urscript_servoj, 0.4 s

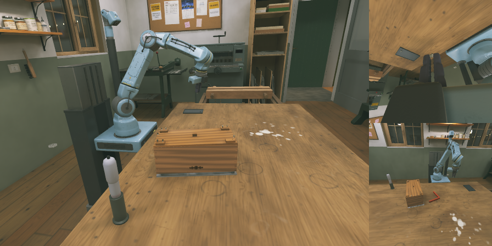R joints -44 27 -51 97 -2 96 -9, 497 95 229, -20 12 -97, -54 -84 0, 6. Torso joints 404. Base. Camera 661 -1092 479, -20 91 -35, 98 19 -5
servoj([-0.7762, 0.4635, -0.8832, 1.6876, -0.0369, 1.6694, -0.1633])
rq_move(234)
set_torso([0.404])
set_base([0.000, 0.000, 0.0000])

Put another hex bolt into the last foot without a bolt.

servoj([-0.6173, 0.4909, -0.9144, 1.6480, -0.0314, 1.5449, -0.3152])
rq_move(254)
